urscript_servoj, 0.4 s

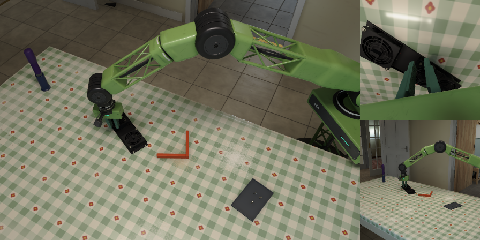R joints 14 63 61 -2 59 100, 1056 -251 36, -7 0 -100, 92 -39 -6, 20. Torso joints 605. Base. Camera 1029 597 1084, -19 -60 -78, -95 30 0
servoj([0.2428, 1.0973, 1.0710, -0.0264, 1.0318, 1.7393])
rq_move(206)
set_torso([0.605])
set_base([0.000, 0.000, 0.0000])

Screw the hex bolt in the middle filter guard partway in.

servoj([0.2442, 1.0933, 1.0801, -0.0252, 1.0279, 1.0728])
